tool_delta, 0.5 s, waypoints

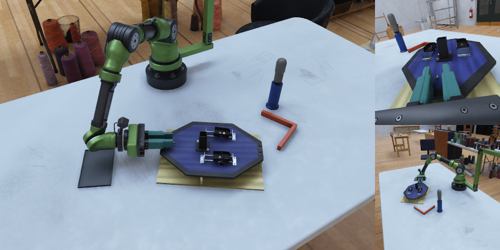R -63 698 684, 99 8 8, 8 0 -100, 20. Camera 768, -1 68 73, 100 1 0

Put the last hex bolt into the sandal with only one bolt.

R498500500498506500500
